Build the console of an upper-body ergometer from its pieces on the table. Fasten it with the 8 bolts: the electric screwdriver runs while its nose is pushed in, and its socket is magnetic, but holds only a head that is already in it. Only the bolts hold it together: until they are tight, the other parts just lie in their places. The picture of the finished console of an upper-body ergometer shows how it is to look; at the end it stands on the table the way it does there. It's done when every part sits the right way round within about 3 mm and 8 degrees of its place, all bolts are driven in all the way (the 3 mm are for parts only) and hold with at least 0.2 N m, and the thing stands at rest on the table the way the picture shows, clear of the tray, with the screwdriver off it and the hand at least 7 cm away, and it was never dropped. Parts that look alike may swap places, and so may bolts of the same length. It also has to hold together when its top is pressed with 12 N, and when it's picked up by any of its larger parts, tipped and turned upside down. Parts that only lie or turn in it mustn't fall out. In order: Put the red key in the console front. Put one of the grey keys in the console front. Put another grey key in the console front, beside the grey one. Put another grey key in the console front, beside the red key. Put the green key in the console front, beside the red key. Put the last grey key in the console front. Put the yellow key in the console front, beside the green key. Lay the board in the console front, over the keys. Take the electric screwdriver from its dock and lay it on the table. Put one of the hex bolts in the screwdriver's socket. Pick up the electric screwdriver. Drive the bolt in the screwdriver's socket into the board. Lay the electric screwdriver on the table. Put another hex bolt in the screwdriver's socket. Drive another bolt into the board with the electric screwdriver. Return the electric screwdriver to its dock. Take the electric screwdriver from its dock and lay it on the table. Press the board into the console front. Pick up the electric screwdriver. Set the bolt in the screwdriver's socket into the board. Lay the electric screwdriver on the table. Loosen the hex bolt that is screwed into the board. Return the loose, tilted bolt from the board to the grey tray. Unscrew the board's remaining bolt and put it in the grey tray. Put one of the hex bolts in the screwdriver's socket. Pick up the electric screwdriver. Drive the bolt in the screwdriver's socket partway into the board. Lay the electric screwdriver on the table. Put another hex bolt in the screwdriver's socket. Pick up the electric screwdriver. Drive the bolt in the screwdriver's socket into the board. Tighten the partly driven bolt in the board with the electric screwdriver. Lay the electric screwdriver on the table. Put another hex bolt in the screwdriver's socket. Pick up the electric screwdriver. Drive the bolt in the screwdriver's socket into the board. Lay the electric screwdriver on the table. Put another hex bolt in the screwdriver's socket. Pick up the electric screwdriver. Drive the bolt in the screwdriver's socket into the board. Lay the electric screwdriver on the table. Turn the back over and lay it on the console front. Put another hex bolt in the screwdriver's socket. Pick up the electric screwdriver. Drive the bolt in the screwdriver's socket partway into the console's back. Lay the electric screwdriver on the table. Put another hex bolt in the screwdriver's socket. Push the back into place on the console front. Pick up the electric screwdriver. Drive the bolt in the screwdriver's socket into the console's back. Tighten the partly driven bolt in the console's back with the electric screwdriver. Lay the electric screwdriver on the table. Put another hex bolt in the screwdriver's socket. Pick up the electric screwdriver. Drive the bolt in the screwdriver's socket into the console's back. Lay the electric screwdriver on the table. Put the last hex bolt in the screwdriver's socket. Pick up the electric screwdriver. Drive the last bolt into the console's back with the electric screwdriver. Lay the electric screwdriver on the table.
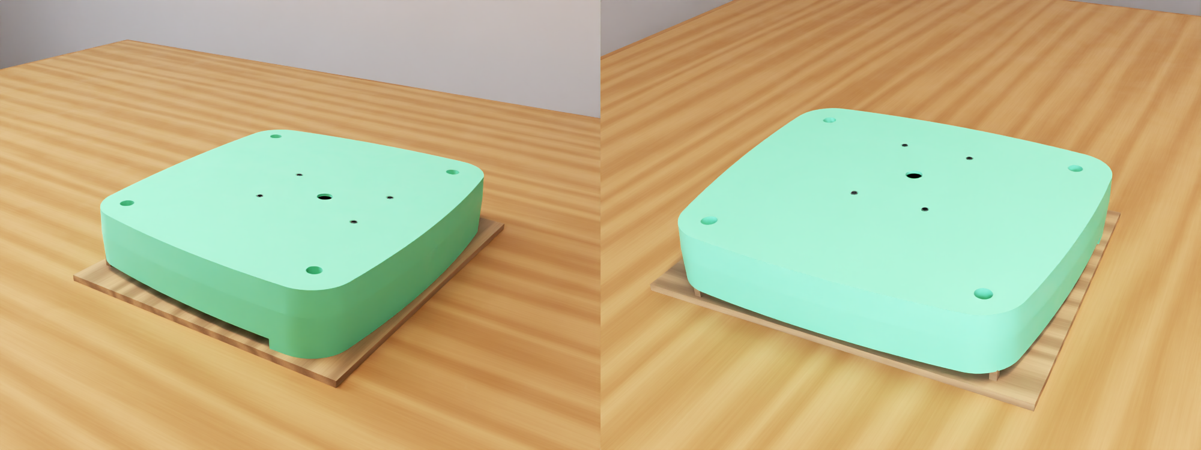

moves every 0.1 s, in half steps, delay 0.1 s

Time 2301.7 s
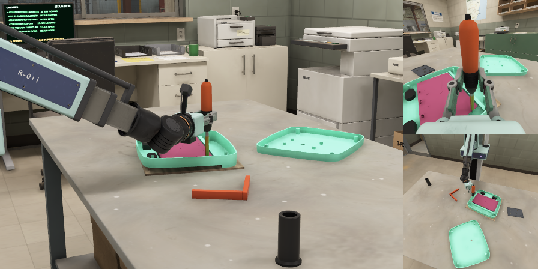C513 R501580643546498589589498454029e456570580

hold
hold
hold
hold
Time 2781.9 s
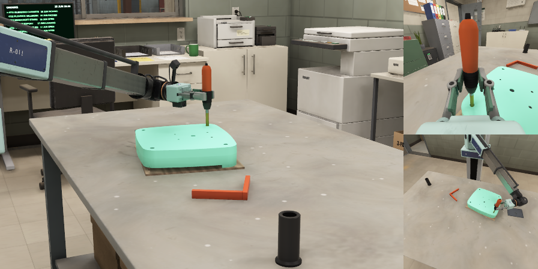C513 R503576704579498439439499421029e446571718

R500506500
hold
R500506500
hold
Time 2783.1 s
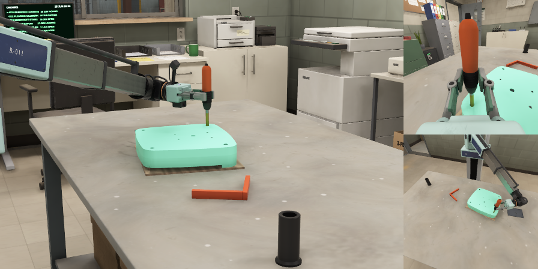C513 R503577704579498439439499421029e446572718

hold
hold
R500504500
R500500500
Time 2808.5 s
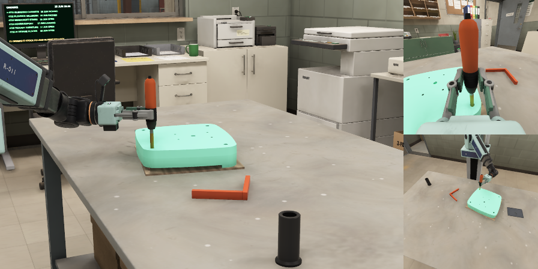C513 R465577637599498488488499401029e399567623

hold
hold
hold
R500506500
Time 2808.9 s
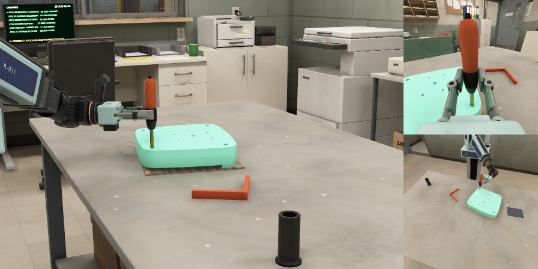C513 R465577637599498487487498401029e399567623

hold
hold
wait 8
R500502500
R500498500
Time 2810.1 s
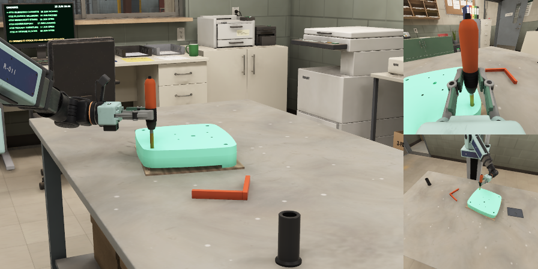C513 R465577637599498487487499401029e399567623

R500496500
hold
hold
R500500500
hold
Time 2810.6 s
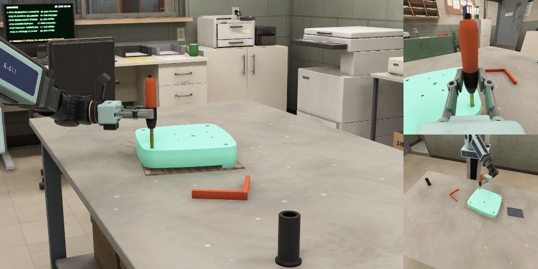C513 R465576637599498487487498401029e399566623

hold
hold
hold
hold
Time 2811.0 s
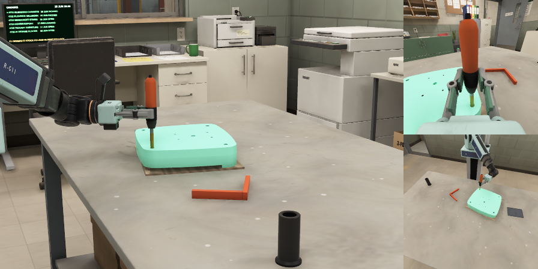C513 R465576637599499487487498401029e399566623

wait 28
R498496501
R498474501
R497446499
R497432499
R499436498
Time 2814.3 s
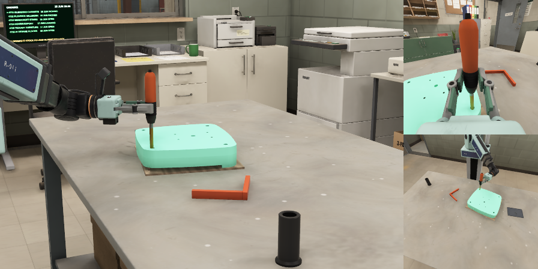C513 R465571638599499487487498401029e398563623

R495446508506500504500
R488456518511500511500
R473484536523502525500
R460518552532504537500
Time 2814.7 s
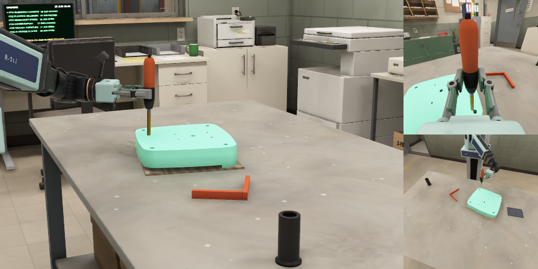C513 R464562639599505487487502401029e398553624

R450542565540506547500
R446552570543510550500
R443554569541512550500
R443554567541516550500
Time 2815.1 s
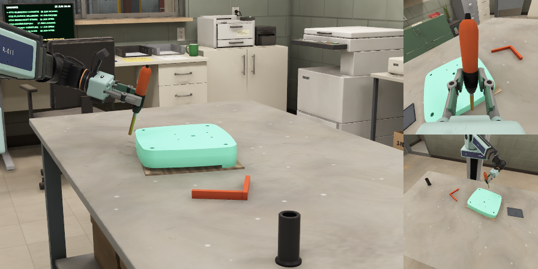C513 R455570650593534487479520404029e394545632

R441554568539518551500
R442554566537520552500
R443554567536522553500
R441554568534526553500
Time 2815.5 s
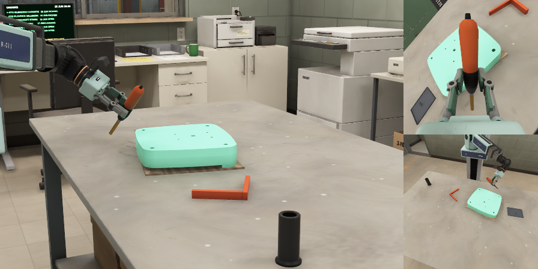C513 R445580661576563489461532414029e393539643

R441556570531528552500
R444556571529530553500
R444556571527532554500
R444556571526534554500
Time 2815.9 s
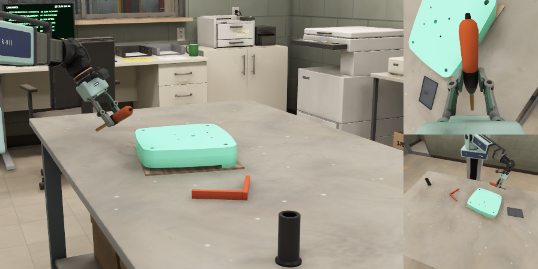C513 R434590673551586492437531428029e396536653

R443554569521534554500
R444552567517536554500
R447550562513534551500
R451548556510532548500
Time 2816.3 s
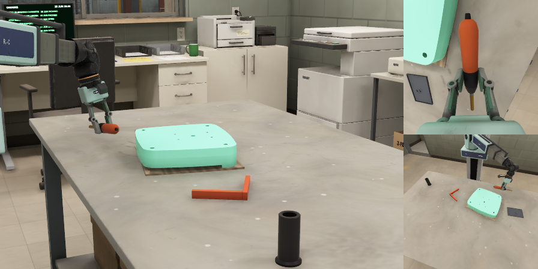C513 R425599684524597495419517444029e402538663

R464548540507522534500
R479548523504514522500
R490546508
R496544501
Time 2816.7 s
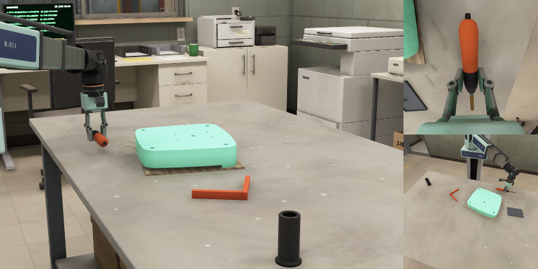C513 R417609692500600498409499458029e408544670

R499534498
R500524500
hold
hold
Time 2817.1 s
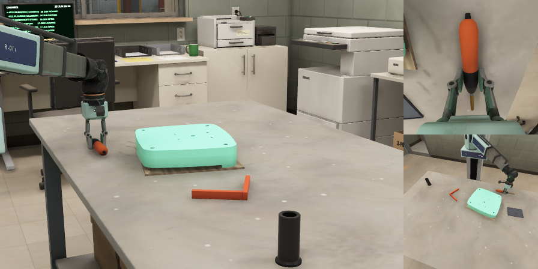C513 R416615692499600498409498459029e408550670

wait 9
R500500500500500500515
hold
hold
hold
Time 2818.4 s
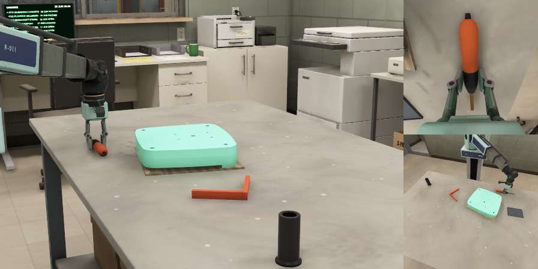C513 R416615692499600498409499459037e408550670

hold
hold
R500496500
R500480500
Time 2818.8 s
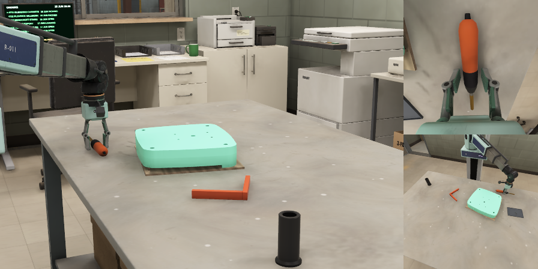C513 R416615692499600498409499459044e408550670

R501462504500498500500
R510446513500492500503
R522444530500482500492
R544460558500464500500
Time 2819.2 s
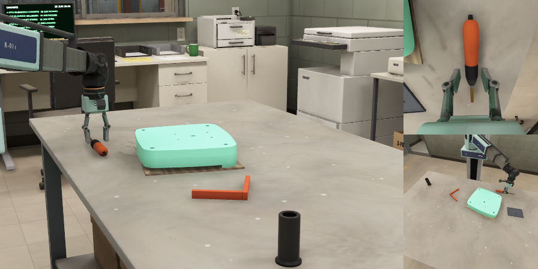C513 R417610693499600498410499457045e408546671

R562480581498450501483
R575496598498440501500
R577504603498438501497
R578504601500438500500
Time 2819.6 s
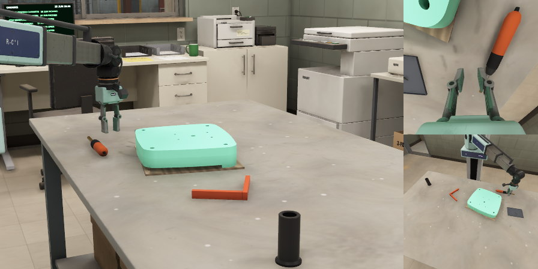C513 R428605707499600498427498432025e417542683

R578504601500438500493
R578502601500438500500
R576502601500438500495
R578502601500438500500
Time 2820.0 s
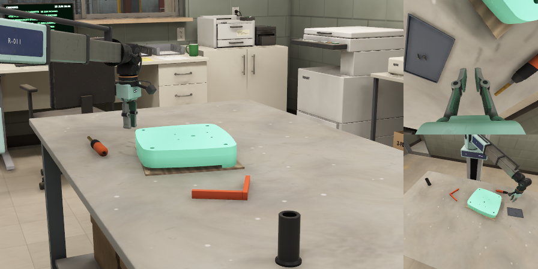C513 R439605723500600498453498412018e429543701

R574506596500440500500
R563514585500448500497
R550522567500460500500
R531530541500476500500
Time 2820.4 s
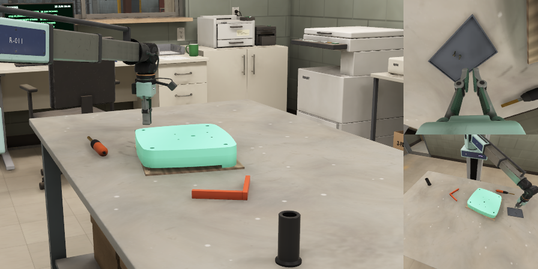C513 R453607742500600498489498401008e441544718

R514532520502488499500
R505522507
hold
hold
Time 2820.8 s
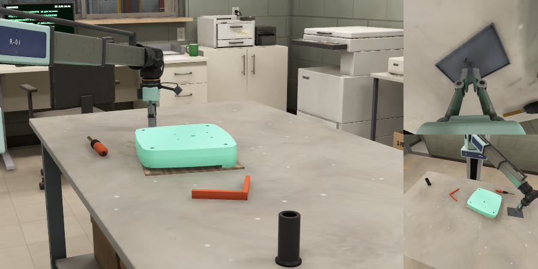C513 R455611746500600499497499400008e445548724

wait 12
R500502500
R501508502499502498500
R499518503497506499500
R500524504
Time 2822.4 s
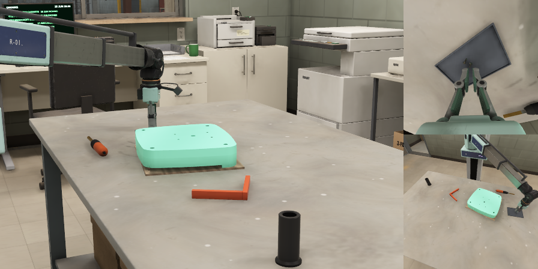C513 R455612746501600499497499400008e445549723

R501524502
R503516501500502500500
hold
hold
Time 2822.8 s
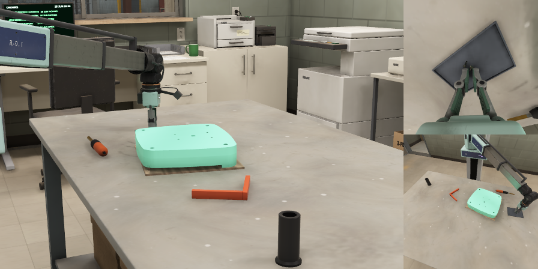C513 R455616747501600498495498400008e445552725

hold
R500502500500500500495
hold
hold
R500504500500500500494
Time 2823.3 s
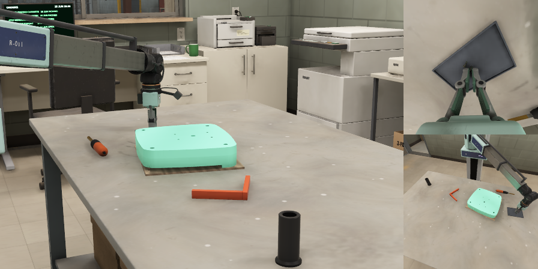C513 R455616747501600498494498400002e445552724

R500502500
hold
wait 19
R499502496
R496502491
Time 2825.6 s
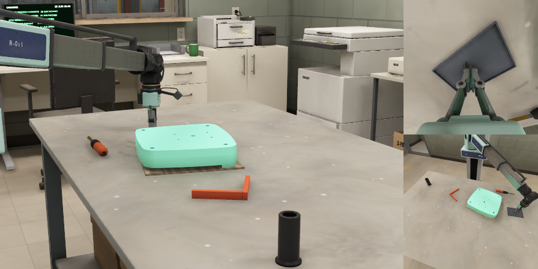C513 R455616747501600498494498400002e445553724

R494500485
R491500482
R492500486
R494500491500500500514
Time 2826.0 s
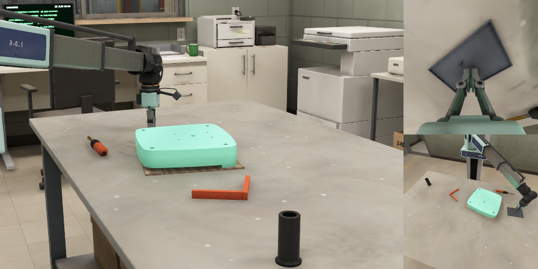C513 R455616745501600498494498400002e444552722

R499500498500500500503
R500500500
hold
hold
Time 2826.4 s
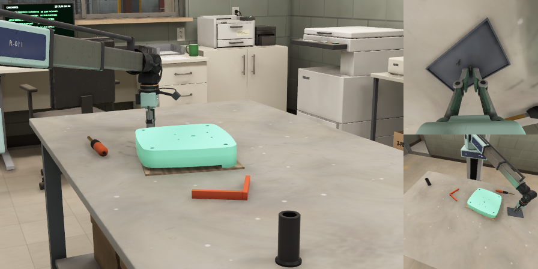C513 R454616744501600498494498400007e444552721

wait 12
R500492500
R500478500500502500500
R501472502500512500500
R499478503500528500500
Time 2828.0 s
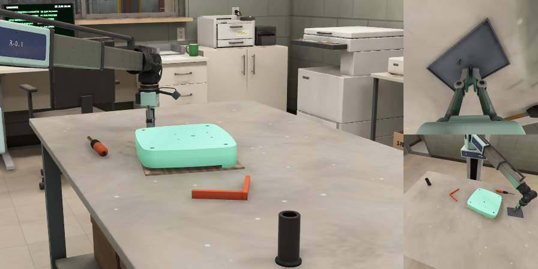C513 R454615744501600498494498400008e444551721

R500490504500544500500
R501496504500554500500
R501498504500552500500
R503500503500540500500
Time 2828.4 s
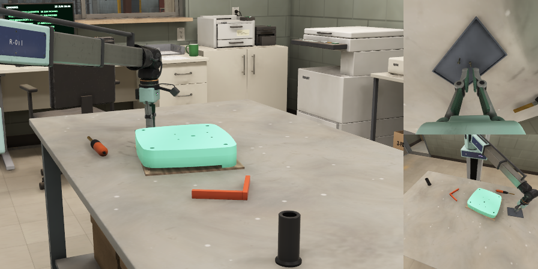C513 R454612744500600498472498404008e444549722

R501502502500526500500
hold
hold
hold
